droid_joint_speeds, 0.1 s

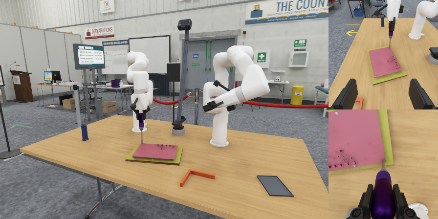R joints 20 -24 15 141 7 61 25, 343 -119 216, 1 1 -100, 11 -99 -1, 31. L joints -22 -10 -12 126 48 104 -130, 399 331 330, 0 -90 -43, -100 0 0, 80. Camera 1371 569 547, -87 -44 -23, -45 89 -1

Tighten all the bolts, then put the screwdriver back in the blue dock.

[0.00, 0.00, 0.00, 0.00, 0.00, 0.00, 0.00, 1.00, 0.00, 0.00, 0.00, 0.00, 0.00, 0.00, 0.00, 0.10]
